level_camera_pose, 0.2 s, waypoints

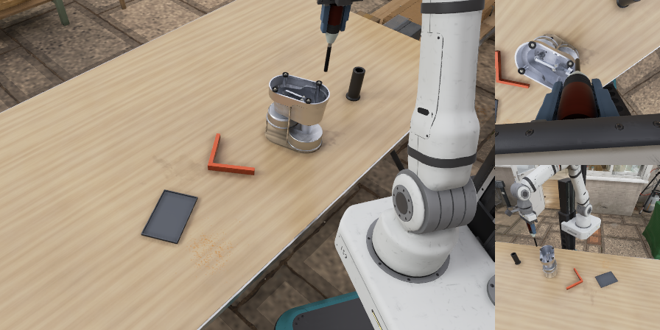R 220 569 994, 1 100 1, 98 -1 17, 37. Base. Camera 1679, 1 74 67, 100 -1 0
R555642499501600501598499517037 B500500500

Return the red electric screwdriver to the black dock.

R563641508501600501598499517000
